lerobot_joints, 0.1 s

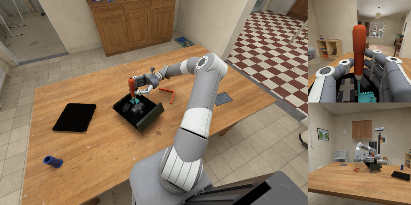R joints 52 63 40 87 -6 122 -82, 540 6 216, -27 96 3, 96 27 -3, 23, tips 0 -26 175, 30 20 178, 0 20 178, -30 21 178. Torso joints 671. Base. Camera 8 124 774, 56 -26 -79, -42 -91 0
{"j1.pos": 51.8, "j2.pos": 62.8, "j3.pos": 39.7, "j4.pos": 87.2, "j5.pos": -5.7, "j6.pos": 121.6, "j7.pos": -81.7, "grip.pos": 15, "thumb_x.pos": 0.0, "thumb_y.pos": -25.8, "thumb_z.pos": 175.2, "index_x.pos": 30.3, "index_y.pos": 19.6, "index_z.pos": 177.8, "middle_x.pos": 0.0, "middle_y.pos": 20.3, "middle_z.pos": 177.7, "ring_x.pos": -30.3, "ring_y.pos": 21.3, "ring_z.pos": 177.6, "t1.pos": 671.1, "forward.pos": 0.0, "left.pos": 0.0, "turn_left.pos": 0.0}

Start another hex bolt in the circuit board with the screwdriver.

{"j1.pos": 51.7, "j2.pos": 62.9, "j3.pos": 39.6, "j4.pos": 87.2, "j5.pos": -5.8, "j6.pos": 121.4, "j7.pos": -81.7, "grip.pos": 5, "thumb_x.pos": 0.0, "thumb_y.pos": -3.5, "thumb_z.pos": 167.0, "index_x.pos": 30.3, "index_y.pos": 6.6, "index_z.pos": 173.0, "middle_x.pos": 0.0, "middle_y.pos": 6.2, "middle_z.pos": 172.0, "ring_x.pos": -30.3, "ring_y.pos": 8.9, "ring_z.pos": 173.2, "t1.pos": 671.0, "forward.pos": -0.1, "left.pos": 0.0, "turn_left.pos": 0.0}
